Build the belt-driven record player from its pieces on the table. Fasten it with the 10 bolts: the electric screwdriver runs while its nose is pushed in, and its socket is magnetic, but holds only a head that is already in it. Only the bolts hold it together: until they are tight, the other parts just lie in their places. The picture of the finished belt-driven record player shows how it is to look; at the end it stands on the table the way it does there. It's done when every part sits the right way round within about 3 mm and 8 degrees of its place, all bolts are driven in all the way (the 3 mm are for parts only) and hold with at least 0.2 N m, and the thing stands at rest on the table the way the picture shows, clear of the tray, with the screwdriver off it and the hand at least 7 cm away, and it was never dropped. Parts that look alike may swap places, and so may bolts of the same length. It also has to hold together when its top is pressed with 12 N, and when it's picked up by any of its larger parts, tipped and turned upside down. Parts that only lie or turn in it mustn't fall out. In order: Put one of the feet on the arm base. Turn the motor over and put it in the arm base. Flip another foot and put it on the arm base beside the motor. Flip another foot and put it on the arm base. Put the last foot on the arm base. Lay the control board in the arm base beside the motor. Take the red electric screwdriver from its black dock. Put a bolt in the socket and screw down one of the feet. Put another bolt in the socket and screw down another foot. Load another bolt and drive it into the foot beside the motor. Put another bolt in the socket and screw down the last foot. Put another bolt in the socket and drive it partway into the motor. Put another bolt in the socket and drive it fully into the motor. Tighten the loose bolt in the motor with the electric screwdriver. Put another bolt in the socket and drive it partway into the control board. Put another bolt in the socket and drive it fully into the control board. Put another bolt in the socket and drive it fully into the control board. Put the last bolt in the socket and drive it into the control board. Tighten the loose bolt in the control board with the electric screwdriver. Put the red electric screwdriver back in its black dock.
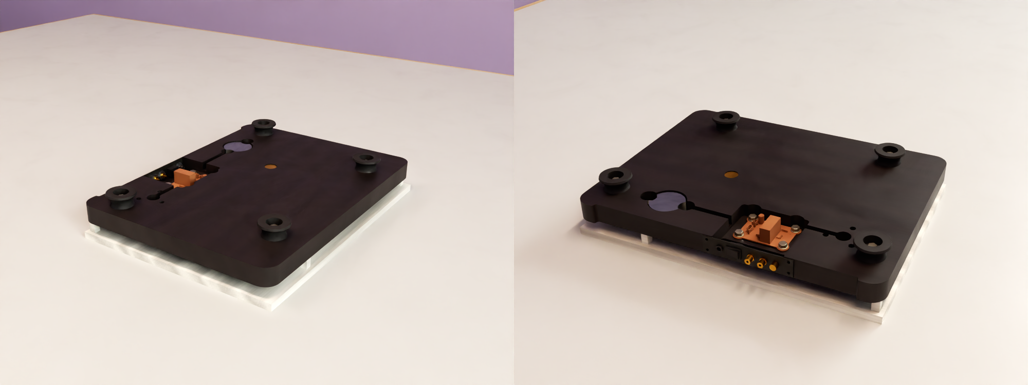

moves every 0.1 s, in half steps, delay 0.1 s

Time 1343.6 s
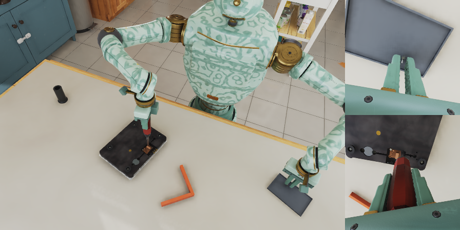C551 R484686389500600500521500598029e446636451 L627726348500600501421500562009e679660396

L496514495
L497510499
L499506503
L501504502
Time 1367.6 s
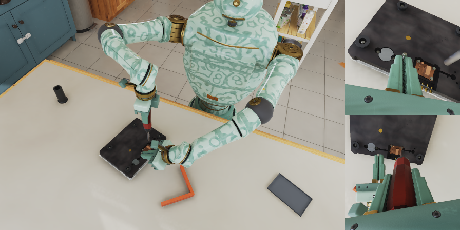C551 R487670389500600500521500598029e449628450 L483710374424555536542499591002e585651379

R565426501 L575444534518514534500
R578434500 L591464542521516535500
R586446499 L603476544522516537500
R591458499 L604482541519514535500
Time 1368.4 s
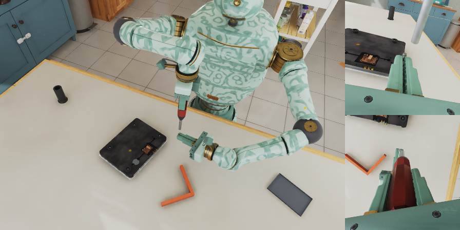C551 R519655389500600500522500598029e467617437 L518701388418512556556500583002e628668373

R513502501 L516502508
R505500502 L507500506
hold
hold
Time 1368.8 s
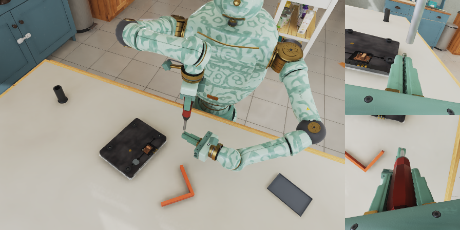C551 R521656389500600500521500598029e468617436 L520701389418511556557500582002e630668373

hold
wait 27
R500500500
R500504500
R498512501
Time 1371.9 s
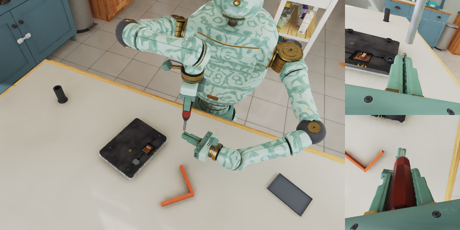C551 R521657388500600500521500598029e468618436 L520701389418511556557500582002e630668373

R499518503
R499518503
R501512502
R501508502
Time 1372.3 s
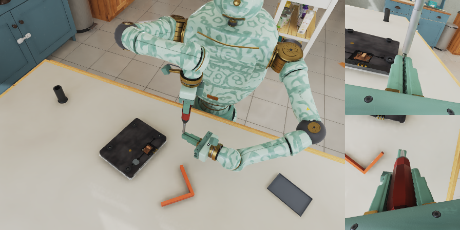C551 R520661388500600500522500598029e467621435 L520701389418511556557500582002e630668373

R501506502
R501508502 L501496502499500503500
R501510502
R501510502 L500494500501500502500
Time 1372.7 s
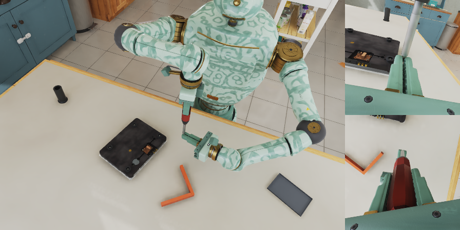C551 R520662388500600500521500598029e467622435 L520702389418511556557501582003e631668373

R501508502
R501508502 L501492502
hold
hold
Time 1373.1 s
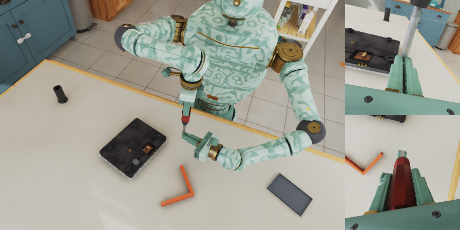C551 R520663389500600500521500598029e467622435 L520702389418511556557500582003e631668373

R501502502
R500500500
R501498502
R501496502500500500500 L501498502500500500500
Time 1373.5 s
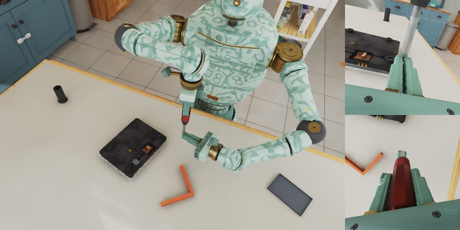C551 R520662389500600500521500598029e467621435 L520701389418511556557500582003e631668373

hold
hold
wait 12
R503498501
L501498502500500500514
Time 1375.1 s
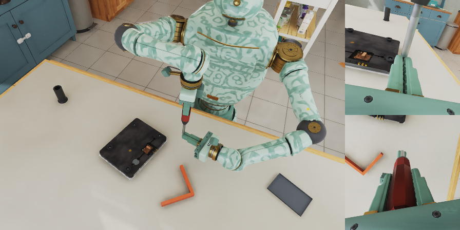C551 R520662389500600501521499598029e467621435 L520702389418511556557500582002e631668373

L501498502500500500507
R501496502
hold
R501496502
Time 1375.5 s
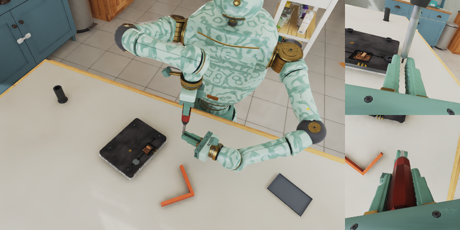C551 R520662388500600500521500598029e467621435 L520701389418511556557500582010e631668373

hold
R499496503
R487498505 L506498498
R471500508 L510496494
R451508501 L521496487
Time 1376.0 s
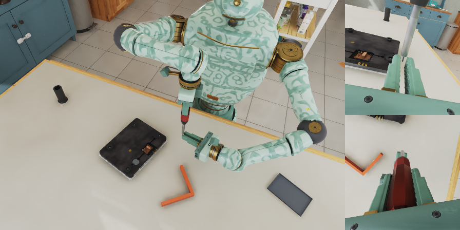C551 R517663389500600501521499598029e464622436 L521701388418511556556500583008e632668373

R434516493 L530496483
R427526480 L535494479
R424534473 L534492477
R425534470 L527494480
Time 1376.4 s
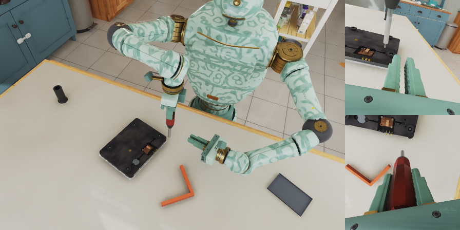C551 R502669385500600501521499598029e458625441 L528700383418512556556500583008e637666374

R426534472 L515498489
R427534476 L507498497
R436532481
R456526488
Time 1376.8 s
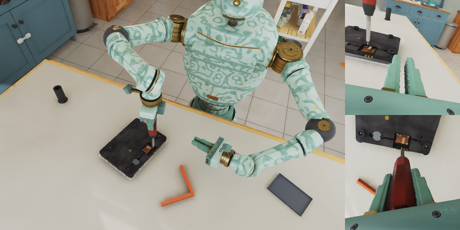C551 R486677380500600501521499598029e454630444 L530700382418512556557500582008e638666374

R478516494
R493508499
R498502501
hold
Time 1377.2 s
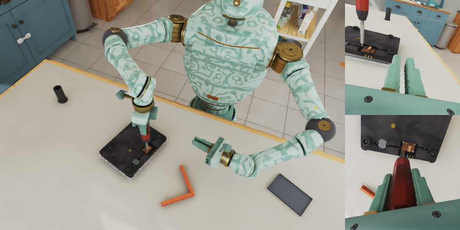C551 R483680379500600501521500598029e453631444 L530700382418511556557500582008e638666374

hold
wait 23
R501498502
R501500502
R501502502
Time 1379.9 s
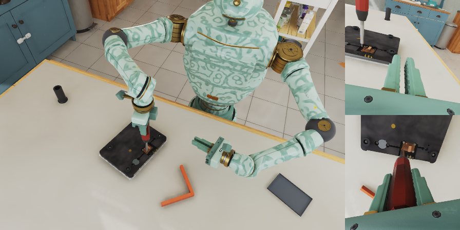C551 R483681379500600501521500598029e453632444 L530700382418511556557500582008e638666374

R501504502
R499506503
R499508503
R501506502
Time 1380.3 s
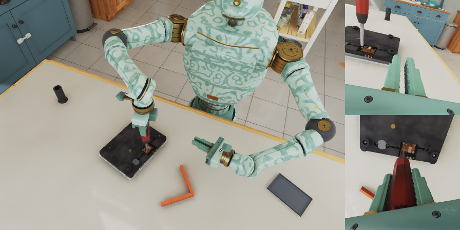C551 R483683379500600500521500598029e452633444 L530700382418511556557500582008e638666374

R501506502
R501506502
R501506502
R501504502
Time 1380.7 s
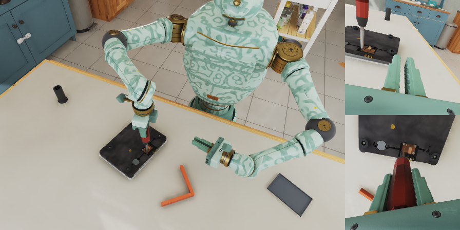C551 R483685379500600501521500598029e452634444 L530700382418511556557500582008e638666374

R501502502
R501502502
R503504501
R501504502
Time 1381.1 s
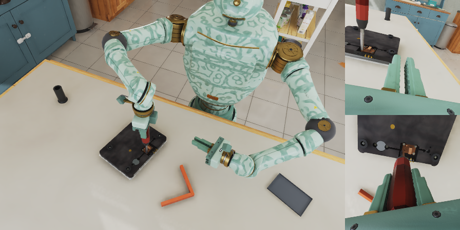C551 R483686379500600500521500598029e452635444 L530700382418511556557500582008e638666374

R501496502
hold
hold
hold
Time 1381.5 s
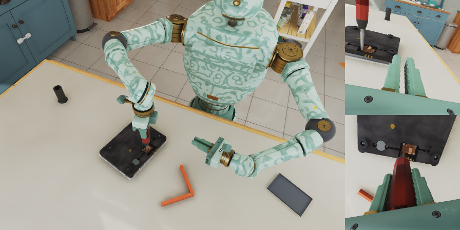C551 R483686379500600500521500598029e452635444 L530700382418511556557500582008e638666374

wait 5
R501498502
R501504502
R501506502
R501506502
hold
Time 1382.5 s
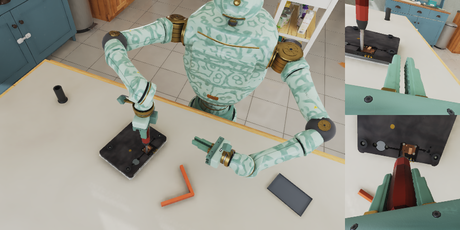C551 R483686379500600500521500598029e452635444 L530700382418511556557500582008e638666374

hold
hold
R501506502
R501508502
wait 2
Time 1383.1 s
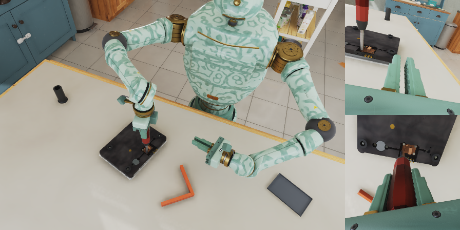C551 R483686379499600500521500598029e452635444 L530700382418511556557500582008e638666374

R501508502
hold
hold
hold
